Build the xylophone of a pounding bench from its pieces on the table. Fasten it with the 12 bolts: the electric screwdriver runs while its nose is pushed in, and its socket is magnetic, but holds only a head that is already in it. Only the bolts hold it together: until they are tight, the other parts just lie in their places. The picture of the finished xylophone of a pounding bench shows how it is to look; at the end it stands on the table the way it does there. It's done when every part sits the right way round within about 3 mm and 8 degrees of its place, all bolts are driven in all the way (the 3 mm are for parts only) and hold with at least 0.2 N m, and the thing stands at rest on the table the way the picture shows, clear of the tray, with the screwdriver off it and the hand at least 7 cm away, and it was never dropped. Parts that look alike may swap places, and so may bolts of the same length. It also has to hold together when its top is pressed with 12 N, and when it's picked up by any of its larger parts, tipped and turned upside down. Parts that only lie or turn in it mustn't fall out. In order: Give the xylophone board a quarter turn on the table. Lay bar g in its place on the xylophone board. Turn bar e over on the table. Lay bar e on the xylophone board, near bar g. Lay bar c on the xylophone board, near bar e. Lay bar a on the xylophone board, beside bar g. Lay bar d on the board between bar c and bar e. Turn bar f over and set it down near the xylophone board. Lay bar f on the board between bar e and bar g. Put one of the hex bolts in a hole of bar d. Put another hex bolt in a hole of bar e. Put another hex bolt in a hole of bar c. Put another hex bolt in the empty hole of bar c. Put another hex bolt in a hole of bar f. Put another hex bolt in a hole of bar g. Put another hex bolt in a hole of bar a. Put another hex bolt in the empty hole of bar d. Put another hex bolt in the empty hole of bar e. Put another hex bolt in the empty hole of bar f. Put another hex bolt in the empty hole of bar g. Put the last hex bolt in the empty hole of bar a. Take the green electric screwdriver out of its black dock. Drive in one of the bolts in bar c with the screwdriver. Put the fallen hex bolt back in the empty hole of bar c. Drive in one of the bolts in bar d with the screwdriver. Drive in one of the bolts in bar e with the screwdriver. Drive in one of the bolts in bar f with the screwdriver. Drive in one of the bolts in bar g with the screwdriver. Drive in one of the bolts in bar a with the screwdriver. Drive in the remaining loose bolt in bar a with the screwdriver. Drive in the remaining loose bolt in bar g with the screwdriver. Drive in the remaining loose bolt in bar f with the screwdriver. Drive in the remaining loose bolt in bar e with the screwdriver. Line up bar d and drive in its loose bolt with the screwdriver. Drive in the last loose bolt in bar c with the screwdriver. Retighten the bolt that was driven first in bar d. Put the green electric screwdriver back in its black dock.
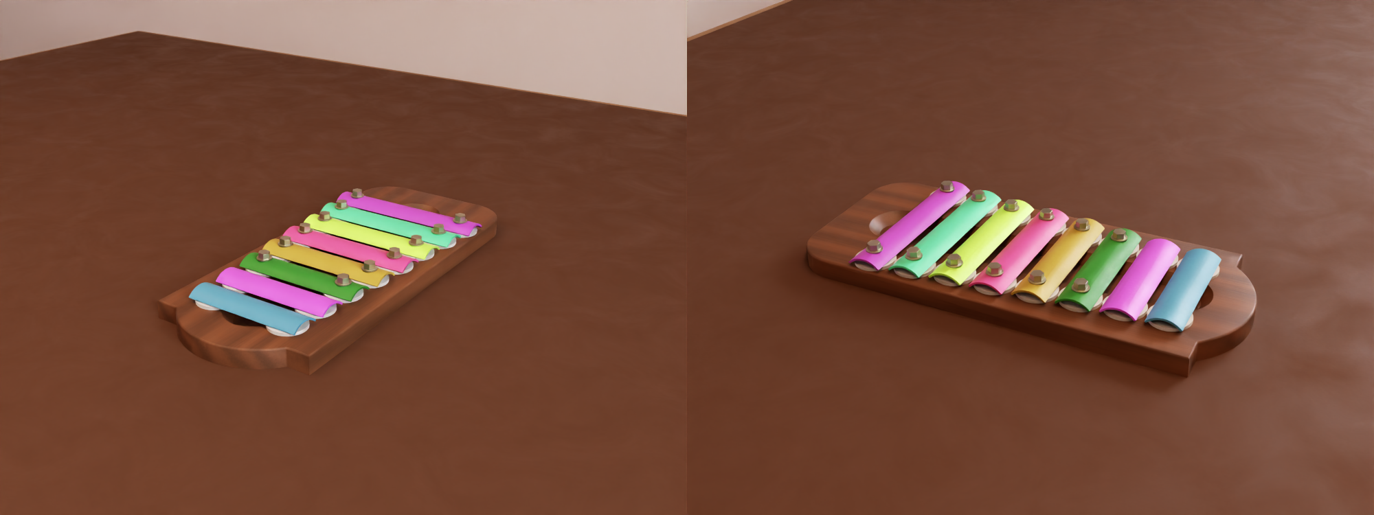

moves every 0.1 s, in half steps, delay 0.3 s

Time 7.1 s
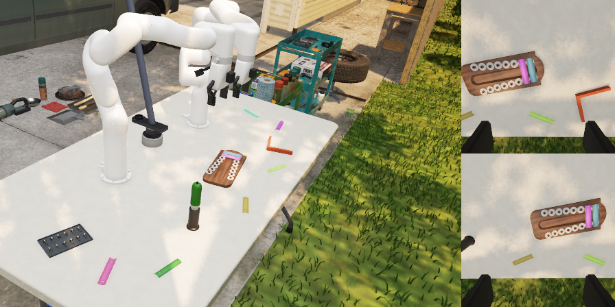C529 R506659633501600500545500589089e403610612 L531672692500600500545500589089e483613788

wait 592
R500504500500508500500 L501508502500494500495
R501512497500522500500 L502524503500482500500
R501524494500538500494 L504546507500464500485
R503532491500556500500 L505570511500444500500
R502542489500570500489 L507590514500428500484
R504548488500580500500 L508600516500420500500
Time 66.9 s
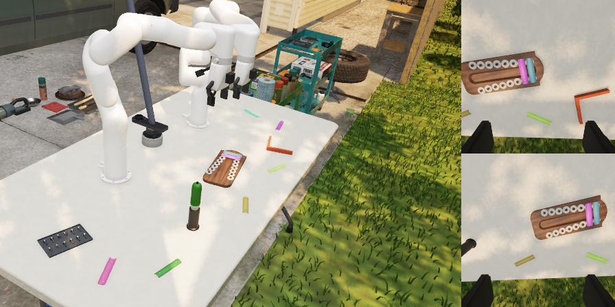C529 R506660633500600500552500586089e403610612 L532675693500600500540500592086e483613788

R504552488500588500495 L509604518499418498481
R506552487500590500500 L509604518499418498500
R504552488499588498495 L509602518499418498482
R504552488499588498500 L510602519499416498500
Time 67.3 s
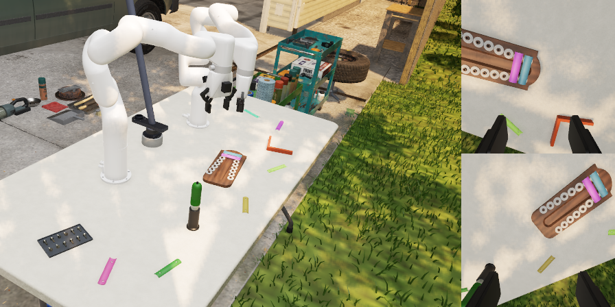C529 R507669631500600500585500552078e402610614 L533692695499600501493499600061e480613786

R502552489499590498495 L509604521499416498481
R504550488502590499500 L509602518499416498500
R504552488502590499495 L507598514499424498489
R504552488500590500500 L505586511499442498500
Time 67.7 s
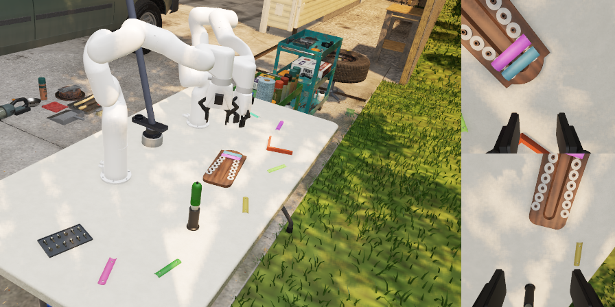C529 R508680628500600500599500489068e402610615 L535713699499600501437499578036e480611780

R503552491499588498495 L502570506499462498500
R504550488499588498500 L502552499
R502550489499588498495 L502532496
R502554489500588500500 L499514498499500498500
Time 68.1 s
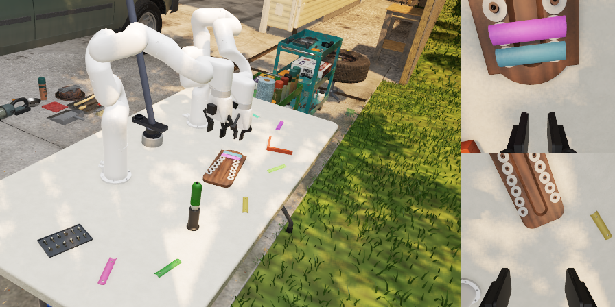C529 R509691626500600500572500430057e404610617 L537733702499600501406499535020e485610768

R504552488500588500496
R504552488500590500500
R504550488499588498495 L500500500
R504550488499588498500
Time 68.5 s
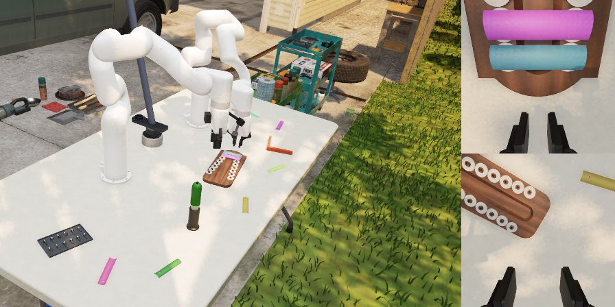C529 R509702623500600500515500401047e407610618 L537741702500600501404499528020e489610761

R504552488499590498495
R504552488499590498500
R503552486499590498495
R503552486500588500500
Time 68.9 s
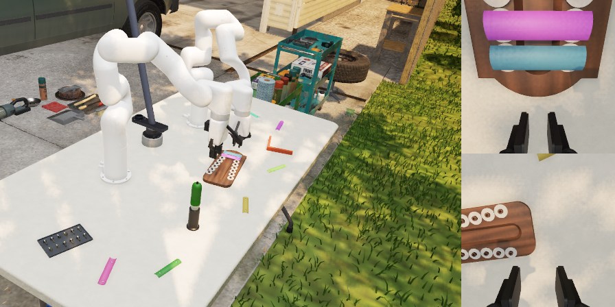C529 R510712620500600500452500412038e412610619 L537741702500600501404500528020e489610762

R504552488502590499496
R502552489499588498500
R505552489499582498497
R503554493500568500500
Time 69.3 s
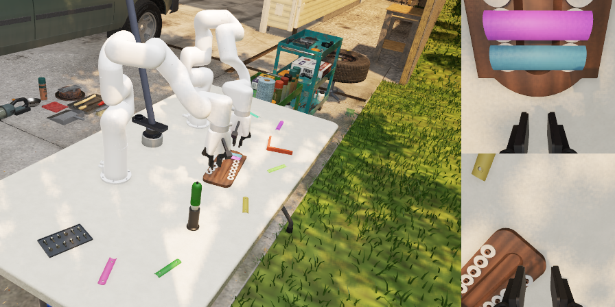C529 R511723618500600500408500460027e419610619 L537741702500600501404500528020e489610762

R502550496500548500500
R502540503499522498500
R502528503499506498500
R499516503
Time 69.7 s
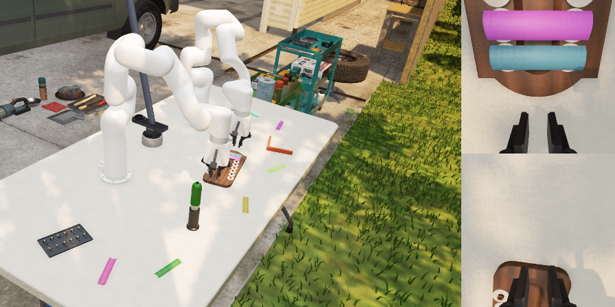C529 R512735616500600500402500518019e427612617 L537741702500600501404500528020e489610762

hold
hold
hold
hold
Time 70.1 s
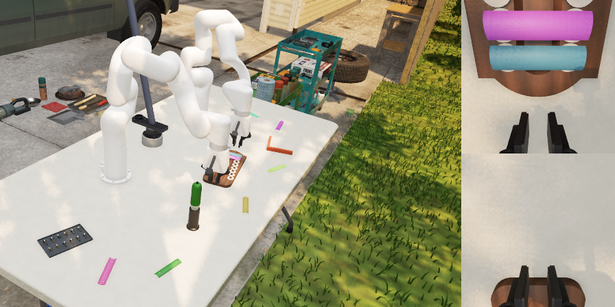C529 R512741616500600500404500528019e432613617 L537741702500600501404500528020e489610762

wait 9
L500502500
R501508502 L501508497
R502518503 L499518496
R501524504 L498522494
R501522504 L498524497
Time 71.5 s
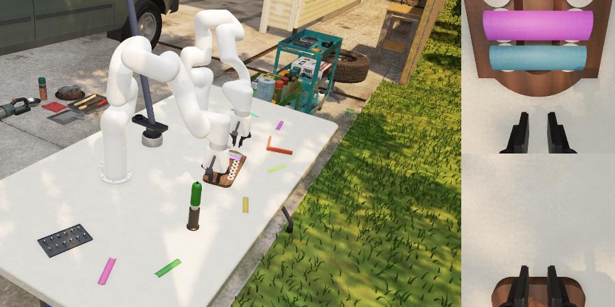C529 R512741616500600500404500527019e432613617 L537741702500600501404500528020e489610762

R502518506 L498520494
R503514508 L497514492
R504506509 L498506489
R503502512 L496502491498500501500
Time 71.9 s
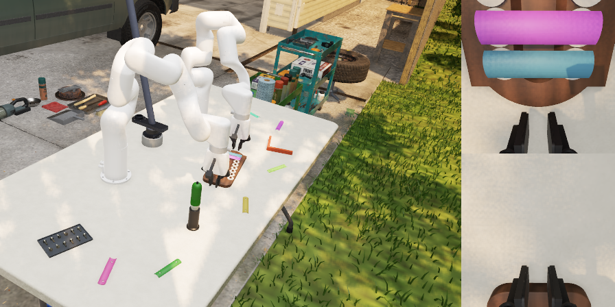C529 R513745617500600500404500528019e436614617 L537745701500600501404500528020e491611757

R502500511 L497498488
R503500512502498499500 L496498486
R509502511502494499500 L490498485499496498500
R517502508502490499500 L484498487499492498500
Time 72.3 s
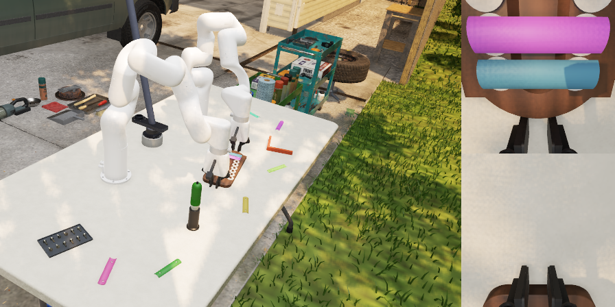C529 R513747618500600499404500528019e437615617 L536747700499600500404499527020e493611755

R523500506502484499500 L481498486497488499500
R529500507502480499500 L478498486497486499500
R533498507502478499500 L472498487497484499500
R534498508502476499500 L468498488497484499500
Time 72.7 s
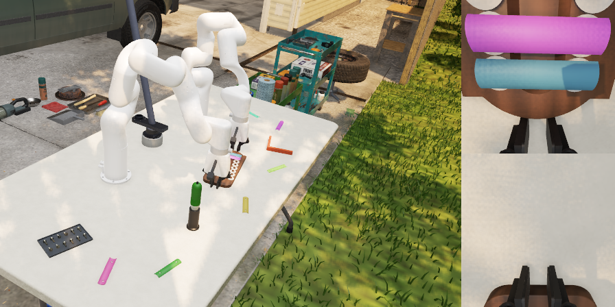C529 R514747618500600499403500526019e438615617 L535747700499600502403499523020e492611755

R539498508502474499500 L467498486497482499500
R540498510502472499500 L466496484497478499500
R541498511502470499500 L463496481497476499500
R542498513502468499500e526514502 L462496479497476499500
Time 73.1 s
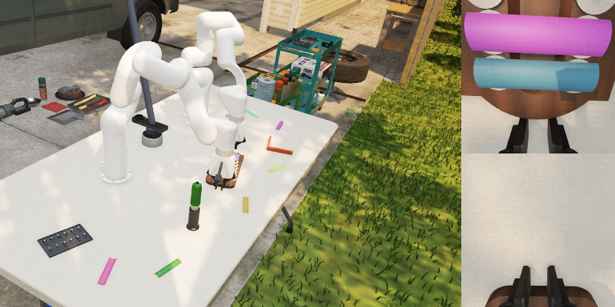C529 R520747616500600499401500513019e442617616 L530747700500600502401499510021e491611756

R548498514502466499500 L460494476497474499500
R547498517502466499500 L462496475497472499500
R544498519503466501500 L462494472496472498500
R546500522503464501500 L462494468496470498500
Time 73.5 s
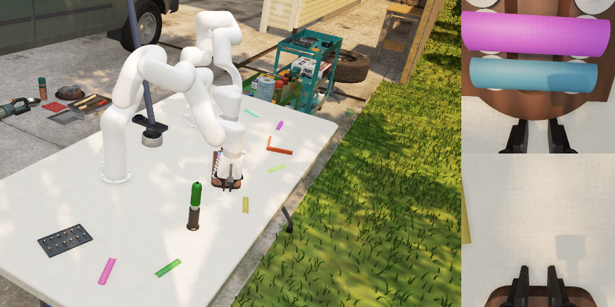C529 R528747615500600499400500495020e447620615 L523748699499600502400499492020e489610758

R545500525503464501500 L462494465496470501500
R544500526503464501500 L460494462496468501500
R543498529503462501500 L462494458494466499500
R541498533503462501500 L465494458496468498500
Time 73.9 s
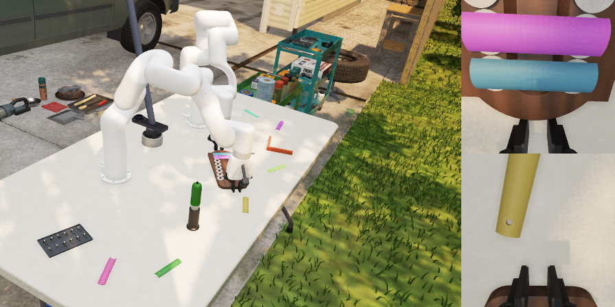C529 R538747615500600499404500473019e453624614 L514748697500600502404500471020e487610758

R539500534503464501500 L467494454496468498500
R535500534503464501500 L468494452496468498500
R532500537503466501500 L473496453496468498500
R530500538503466501500 L476494449494470499500
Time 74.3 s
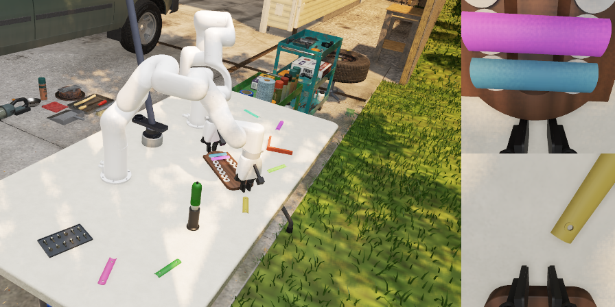C529 R547747618501600499413500450019e459629613 L505748691499600502414500449020e486610756

R527502540501466502500 L478496449496470501500
R522502541502468503500 L482496452497472499500
R518502541502470503500 L486494454496472498500
R514502539502472503500 L488494453496474498500
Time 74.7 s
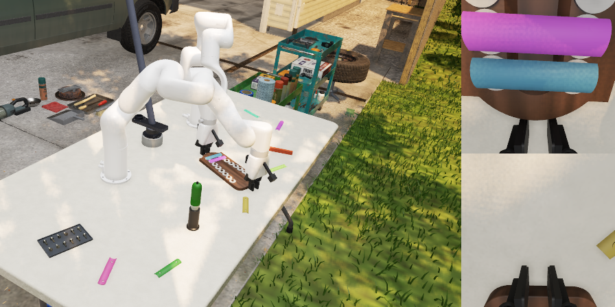C529 R556747622502600499427501432019e464633613 L498748684500600502428501431020e487611752

R512502540504472502500 L493496457497476499500
R509502539502474503500 L495496456497478499500
R504506536501476502500 L498496461496478498500
R502506535502478503500 L500496464496480498500
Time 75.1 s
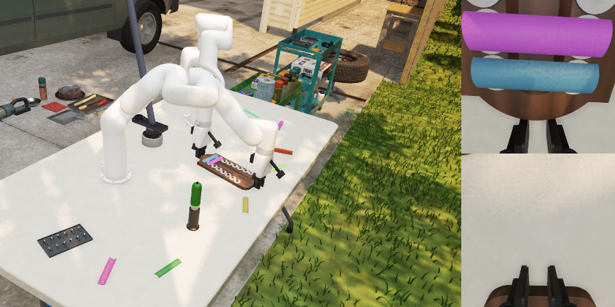C529 R562747627501600499442500419019e467637614 L493748677500600502443501418020e488612747

R498506530502482503500 L503496465496484498500
R497504528502484503500 L507496471497486499500
L510496479
hold
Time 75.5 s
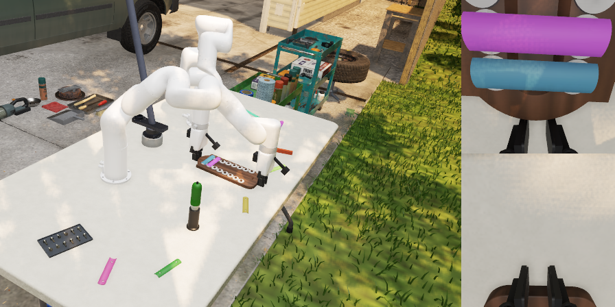C529 R565747632502600499455500411019e470640615 L490748671500600501456501410020e488613743

hold
hold
hold
hold
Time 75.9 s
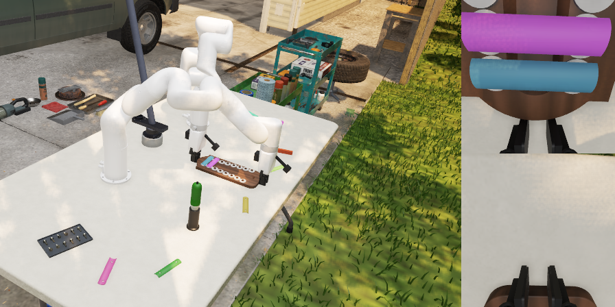C529 R566746634502600499460500408019e470641615 L489748668499600501461501408019e488614741

R491504511 L512496492
R496504508 L507496496
R502504506 L502496499
R506500501 L496494501
R509490499 L492488503
R509478496 L489478505
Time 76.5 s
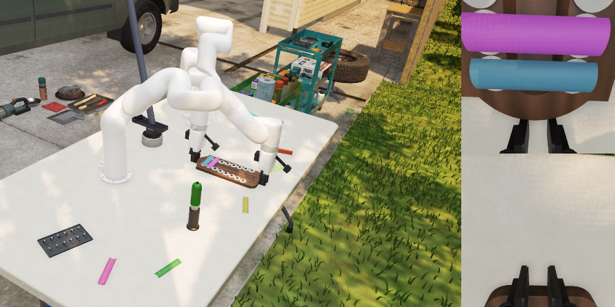C529 R567747634502600499460500408019e471642615 L489748668499600501461501408020e488614741

R507466496 L492466503
R508450497 L492452503
R508448497 L495448503
R504460499 L495458503
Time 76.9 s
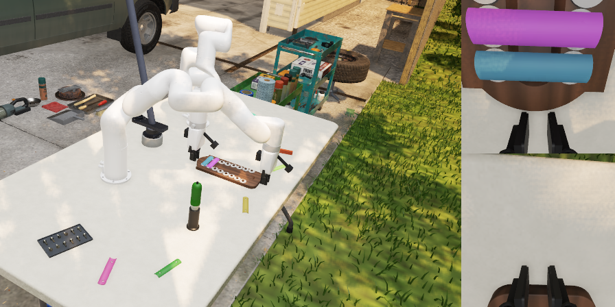C529 R568745634501600500461500408019e472643615 L487745668500600500461500408020e487613743

R502476496 L497476502
R502488499 L497488499
hold
R500500500
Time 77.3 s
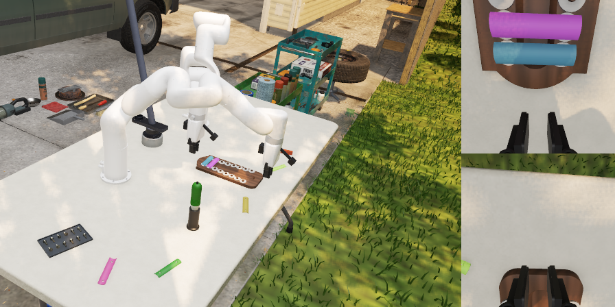C529 R569736634501600500461500408019e470640615 L486736669500600500461500408020e485611752

hold
hold
hold
hold
hold
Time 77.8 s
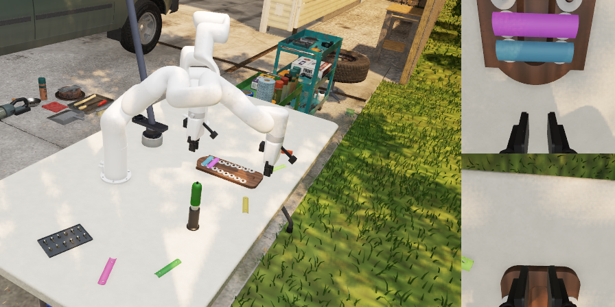C529 R569734633501600500461500408019e469640615 L486734669500600500461500408020e484611753

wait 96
R499500498500500500505 L502500499500498500504
R494500484500508500500 L514500488500488500500
R487502463500520500500 L527502475500476500500
R477502433500534500500 L546502457500458500500
R469504417500546500500 L559502444500444500500
R466502405500552500503 L572500435500436500500
R463504400500554500507 L574502431500434500505
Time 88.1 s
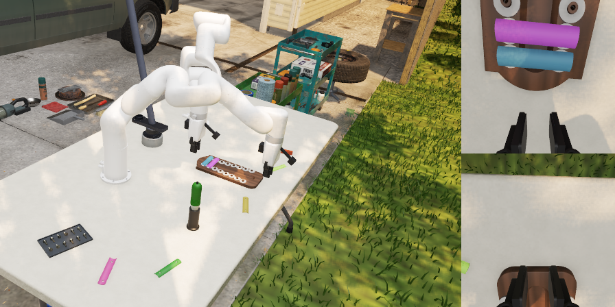C529 R568734630501600500455500411025e468638614 L488734666500600500469500405024e485611751

R460504397500556500500 L578502429500430500500
R460504400501556502500 L576502430499430498500
R463502400500556500503 L577502432499432498500e515530442
R461502398500556500507 L574502431500432500505
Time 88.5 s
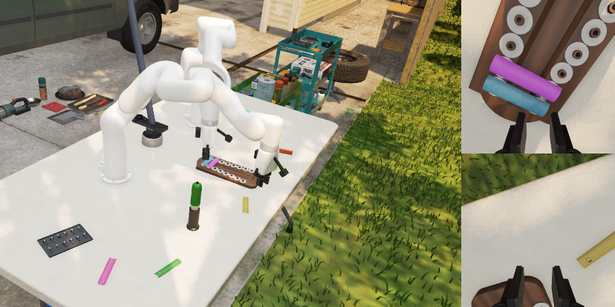C529 R561735611501600499426500432032e463633610 L502735653500600500513501401029e491615739

R460504400500556500500 L576502430500430500500
R462506403500554500500 L579502431499430498500
R469516424500544500500 L576504430499432498503
R477528451500532500500 L577502428499430498505
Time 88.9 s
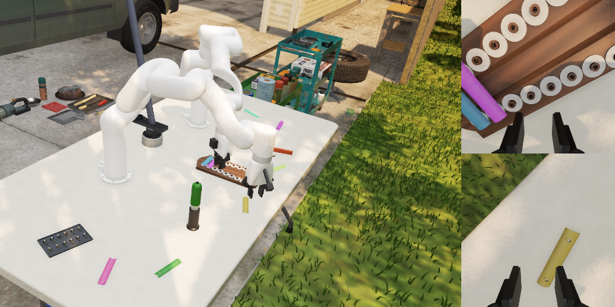C529 R553736589501600500405500468039e458629606 L518735639500600501560501420034e495621727

R488536482500516500500 L578502429500430500500
R496534501498506501504 L570504432498436501500
R499522506 L554516445499452498500
L534526461499470498500
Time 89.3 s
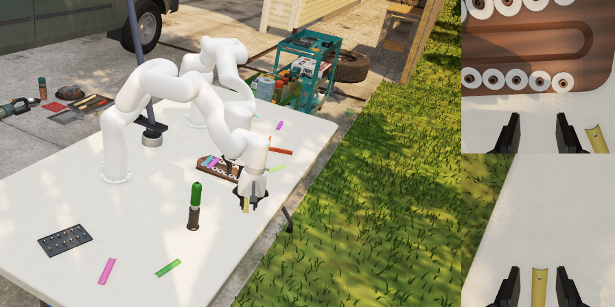C529 R546739573501600500400501500038e457629602 L535736624500600501592500460039e499632715

L513532472
R501500502500500500497 L509532484499496498504
L502520492
hold
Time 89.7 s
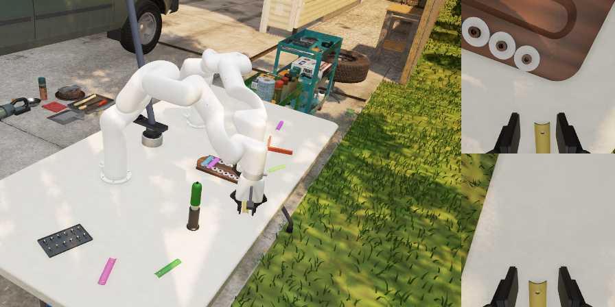C529 R546743573500600499400500503042e458630602 L546739612500600501600500495039e504646705

hold
L500498500498500501497
hold
hold
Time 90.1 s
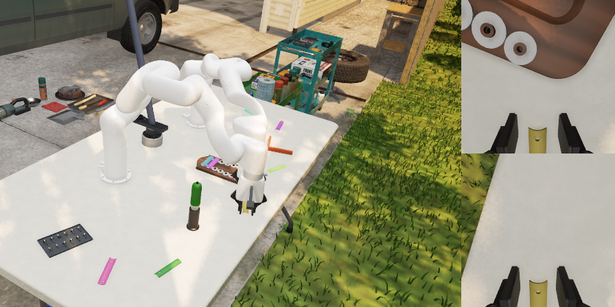C529 R546743573500600499400500503039e458630602 L547743610500600501600500497043e504650703

hold
hold
hold
hold
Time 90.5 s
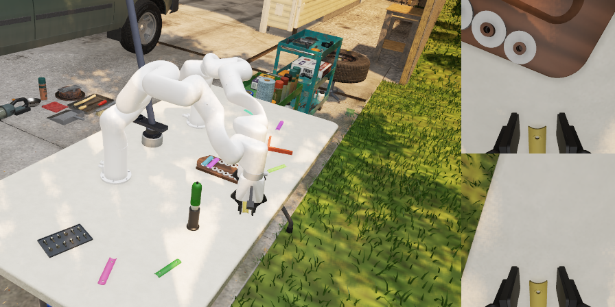C529 R546743573500600499400500503039e458630602 L547743610500600500600500497040e505650703

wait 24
R500500500500500500468 L500502500500500500468
R500502500 L500504500
R501506502 L500508500
R499512503 L499510498
R499514503 L499512498
R499512503 L499512498
R499510503 L499512498
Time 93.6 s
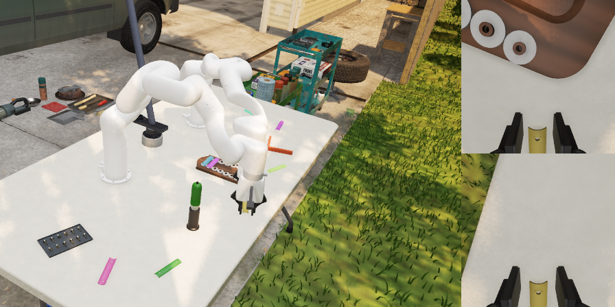C529 R546744573500600499400500503034e459630602 L547744610500600500600500497028e505650703

R501508502502498499500 L499510498
R499510503 L499508498
R499508503500500500500 L499506496
R502504506 L501504494
